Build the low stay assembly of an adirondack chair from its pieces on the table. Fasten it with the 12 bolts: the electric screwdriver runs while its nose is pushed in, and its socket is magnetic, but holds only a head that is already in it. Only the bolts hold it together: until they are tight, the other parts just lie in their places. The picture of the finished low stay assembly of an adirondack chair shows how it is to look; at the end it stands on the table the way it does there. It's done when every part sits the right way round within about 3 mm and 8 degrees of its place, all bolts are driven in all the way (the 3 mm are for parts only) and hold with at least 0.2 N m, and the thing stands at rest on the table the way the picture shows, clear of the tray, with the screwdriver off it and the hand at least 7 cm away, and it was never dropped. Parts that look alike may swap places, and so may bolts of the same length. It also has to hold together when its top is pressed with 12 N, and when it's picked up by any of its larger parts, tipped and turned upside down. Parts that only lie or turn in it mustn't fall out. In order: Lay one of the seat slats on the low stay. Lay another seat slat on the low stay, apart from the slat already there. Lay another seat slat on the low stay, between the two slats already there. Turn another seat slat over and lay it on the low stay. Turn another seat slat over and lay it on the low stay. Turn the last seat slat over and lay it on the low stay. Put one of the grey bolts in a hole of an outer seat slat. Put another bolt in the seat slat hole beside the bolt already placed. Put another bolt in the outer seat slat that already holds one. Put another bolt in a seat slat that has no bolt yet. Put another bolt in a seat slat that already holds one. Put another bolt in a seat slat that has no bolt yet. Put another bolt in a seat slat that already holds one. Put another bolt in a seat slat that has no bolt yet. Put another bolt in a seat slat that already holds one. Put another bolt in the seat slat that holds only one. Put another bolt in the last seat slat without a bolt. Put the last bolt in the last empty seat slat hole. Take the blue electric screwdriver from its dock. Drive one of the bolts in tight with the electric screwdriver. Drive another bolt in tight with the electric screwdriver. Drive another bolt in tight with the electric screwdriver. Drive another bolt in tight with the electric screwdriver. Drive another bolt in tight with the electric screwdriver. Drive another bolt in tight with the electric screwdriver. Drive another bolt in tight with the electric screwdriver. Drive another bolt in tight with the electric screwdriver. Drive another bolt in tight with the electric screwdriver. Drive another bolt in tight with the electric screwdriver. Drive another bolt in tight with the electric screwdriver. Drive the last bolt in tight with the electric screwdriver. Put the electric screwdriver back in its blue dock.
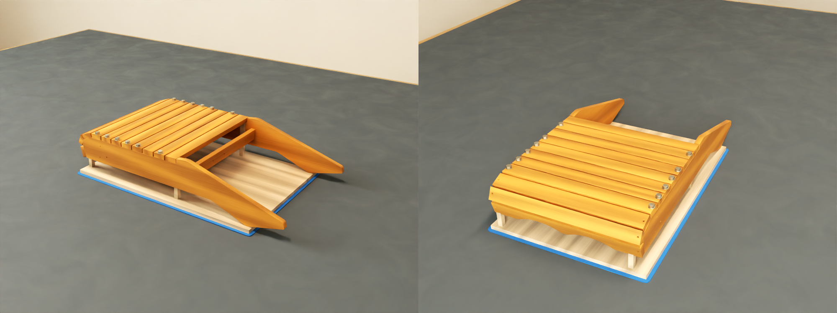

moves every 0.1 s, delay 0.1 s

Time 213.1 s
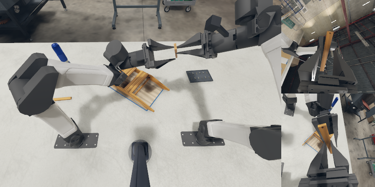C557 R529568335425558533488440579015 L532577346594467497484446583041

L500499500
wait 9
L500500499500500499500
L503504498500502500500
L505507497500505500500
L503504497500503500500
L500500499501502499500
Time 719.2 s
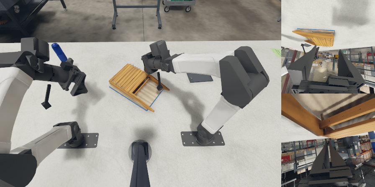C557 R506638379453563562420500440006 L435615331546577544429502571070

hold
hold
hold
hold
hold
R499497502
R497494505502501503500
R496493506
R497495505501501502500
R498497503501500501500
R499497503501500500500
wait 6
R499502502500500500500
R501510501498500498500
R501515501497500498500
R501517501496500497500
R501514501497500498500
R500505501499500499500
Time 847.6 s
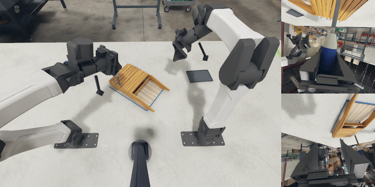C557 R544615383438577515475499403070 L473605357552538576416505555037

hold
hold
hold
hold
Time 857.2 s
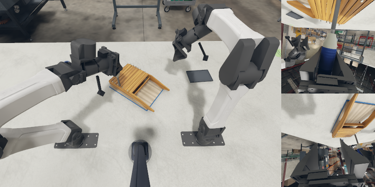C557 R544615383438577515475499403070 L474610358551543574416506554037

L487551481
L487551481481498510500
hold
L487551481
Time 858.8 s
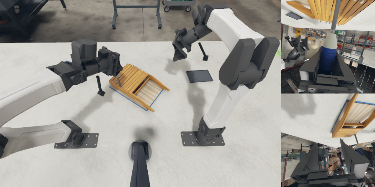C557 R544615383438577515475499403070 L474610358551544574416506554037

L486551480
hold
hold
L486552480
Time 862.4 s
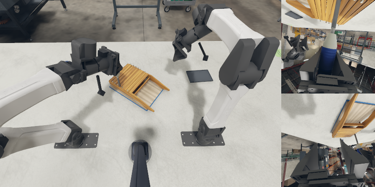C557 R544615383438577515475499403070 L474609358551542575415508553037

L504426505522500486500
L501439500518500489500
L501452501515500492500
L503464504
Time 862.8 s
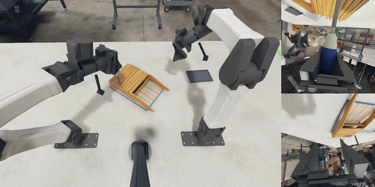C557 R544615383438577515475499403070 L473603357552536577416508553037

L504469506
hold
L504469507
hold
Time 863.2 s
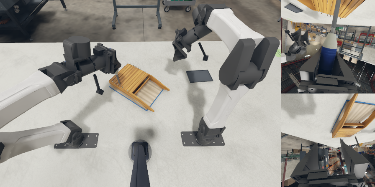C557 R544615383438577515475499403070 L473602357552535577416508553037

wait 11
L509473505510502496500
L518483501509506498500
L523488498508508500500
L523488499509507500500
L518483502
L513474505511503496500
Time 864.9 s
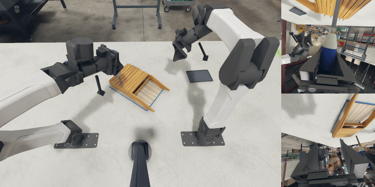C557 R544615383438577515475499403070 L477604355556537574419506558037

L509467507511502494500
L505465509511500492500
L504464510
hold
hold
L505464509
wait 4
L504466508511500493500
L502471507510501497500
L502472507
L504468508511501495500
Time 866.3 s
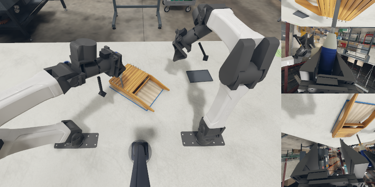C557 R544615383438577515475499403070 L478605354557538573420505560037

L505465510511500493500
L506464510
hold
hold
hold
hold
hold
hold
hold
hold
hold
hold
hold
hold
hold
hold
hold
hold
hold
L506464510511500492500
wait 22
L506468511510500493500
L507472512509500493500
L507474512509500494500
L508475512508500494500
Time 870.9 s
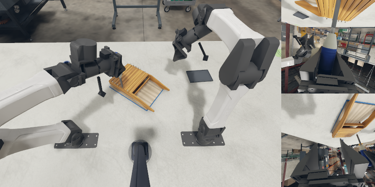C557 R544615383438577515475499403070 L478605354557539573420505560037

L508475512
L508474512
L508473512509500493500
L508473512509500494500
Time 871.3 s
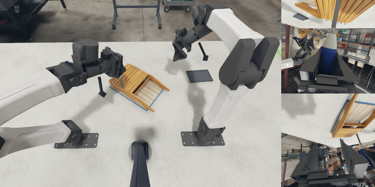C557 R544615383438577515475499403070 L478607355556540572420505560037

L505482510506500495500
L502494507503500498500
L498509502498500502500
L494525497493499506500
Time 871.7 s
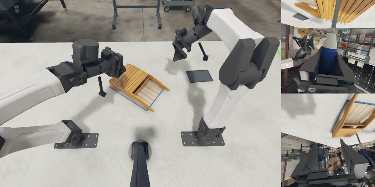C557 R544615383438577515475499403070 L478607355556540572420504560037

L490539492488499510500
L487552488484499513500
L485558485482499514500
L483559484481499515500
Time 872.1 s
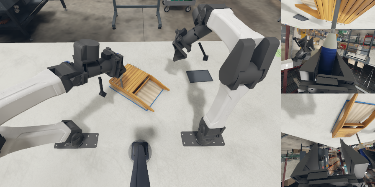C557 R544615383438577515475499403070 L478608355556542571420504560037

L482559483481499515500
L481558483
hold
L480552485
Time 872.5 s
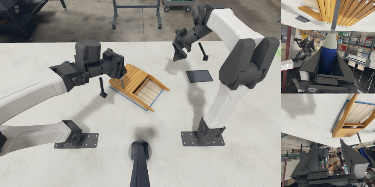C557 R544615383438577515475499403070 L479610354557544569421506561037

L480552485485499516500
L481551485
hold
hold
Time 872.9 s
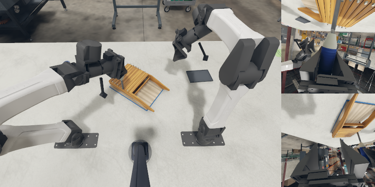C557 R544615383438577515475499403070 L479610354557545569421506561037

L481549485
L482550485
hold
hold
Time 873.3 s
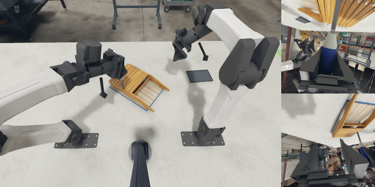C557 R544615383438577515475499403070 L479610354557545569421506561037

L481549485
L480550485
hold
hold
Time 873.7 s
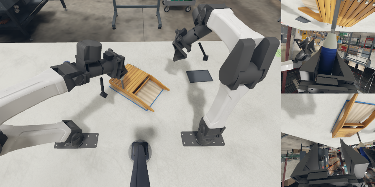C557 R544615383438577515475499403070 L479610354557544569421506561037

hold
hold
hold
hold
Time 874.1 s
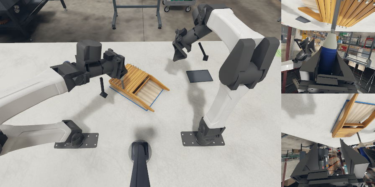C557 R544615383438577515475499403070 L479610354557544569421506562037

hold
L480551484
hold
L480551484484498516500
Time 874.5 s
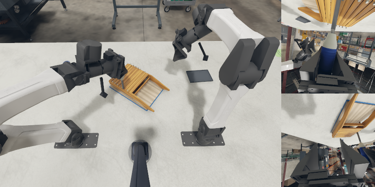C557 R544615383438577515475499403070 L479610354557544569421506562037

L480552484
hold
hold
L479551484
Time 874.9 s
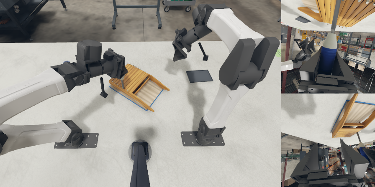C557 R544615383438577515475499403070 L480610355557544569421506561037

hold
L480552484
hold
hold
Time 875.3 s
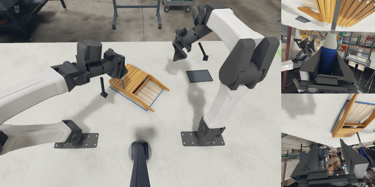C557 R544615383438577515475499403070 L480610355557544569421506561037

L479553483
L479553482
hold
hold
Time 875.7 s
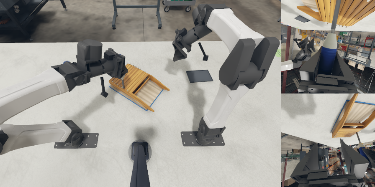C557 R544615383438577515475499403070 L480610355557544570421506561037

hold
hold
hold
hold
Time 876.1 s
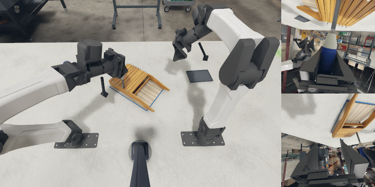C557 R544615383438577515475499403070 L480610355557544570421506561037

hold
hold
hold
hold
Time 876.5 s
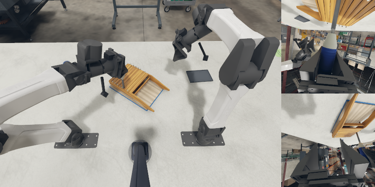C557 R544615383438577515475499403070 L480610356557544570421505561037

hold
L479554480
hold
hold
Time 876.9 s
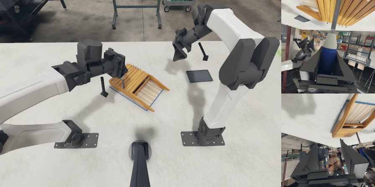C557 R544615383438577515475499403070 L480610356557543570421505561037

hold
hold
hold
hold
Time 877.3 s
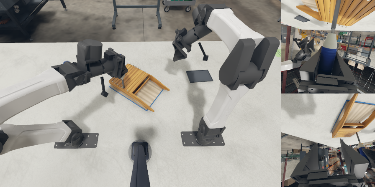C557 R544615383438577515475499403070 L480610356557543570421505561037

hold
hold
hold
hold
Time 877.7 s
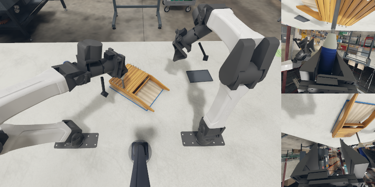C557 R544615383438577515475499403070 L480610356557543570421505561037

hold
hold
hold
hold
